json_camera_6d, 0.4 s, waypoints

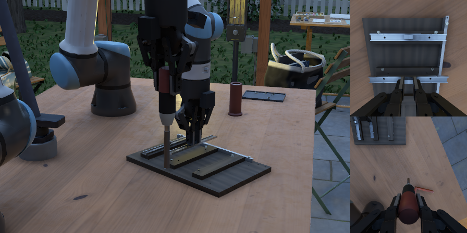R -14 -68 1025, 1 95 33, 72 22 -66, 31. L 47 44 1420, 0 95 32, 69 -23 69, 17. Camera 1324, 0 -95 -31
{"right": {"position": [-0.014, -0.068, 1.025], "rotation": [0.692, -0.243, 0.680, 0.722, 0.217, -0.657], "gripper": 0.031}, "left": {"position": [0.047, 0.044, 1.420], "rotation": [-0.722, -0.222, 0.655, 0.692, -0.226, 0.685], "gripper": 0.017}}

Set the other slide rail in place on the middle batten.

{"right": {"position": [-0.014, -0.068, 1.025], "rotation": [0.692, -0.243, 0.680, 0.722, 0.218, -0.657], "gripper": 0.010}, "left": {"position": [0.047, 0.058, 1.424], "rotation": [-0.722, -0.222, 0.655, 0.692, -0.226, 0.685], "gripper": 0.007}}
